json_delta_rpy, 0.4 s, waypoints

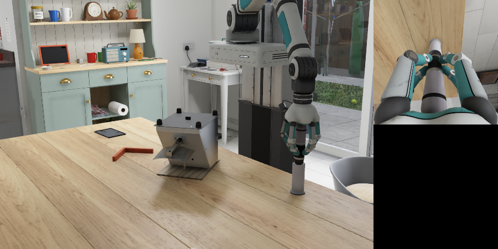R 306 568 147, 0 1 -100, -46 89 1, 27, tips 0 -26 147, 22 -6 147, 12 16 146, -12 16 146, -22 -6 147. Base. Camera 1340 1481 571, -54 -81 -24, -83 56 -2

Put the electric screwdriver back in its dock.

{"arm": {"position": {"x": 0.2, "y": 0.0, "z": 0.2}, "rotation": {"roll": 0.1, "pitch": -0.6, "yaw": -0.5}, "grip": 0.22, "thumb": {"thumb_x": 0.0, "thumb_y": -5.4, "thumb_z": -0.9}, "index": {"index_x": 5.6, "index_y": -2.4, "index_z": -1.0}, "middle": {"middle_x": 3.8, "middle_y": 4.6, "middle_z": -0.5}, "ring": {"ring_x": -3.9, "ring_y": 5.1, "ring_z": -0.5}, "little": {"little_x": -5.2, "little_y": -2.8, "little_z": -0.9}}, "base": {"forward": -0.2, "left": 0.0, "turn_left": 0.0}}
